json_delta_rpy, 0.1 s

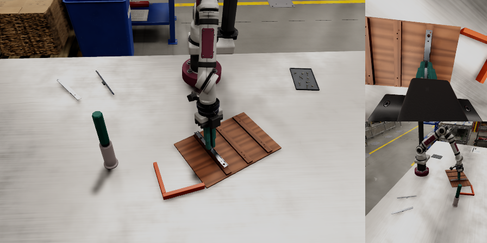R 430 -4 804, 15 9 -98, 49 -87 0, 7. Camera 1082 -115 1591, -70 2 -72, 3 100 0

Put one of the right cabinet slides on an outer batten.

{"arm": {"position": {"x": 0.0, "y": 0.0, "z": -2.7}, "grip": 0.00}}
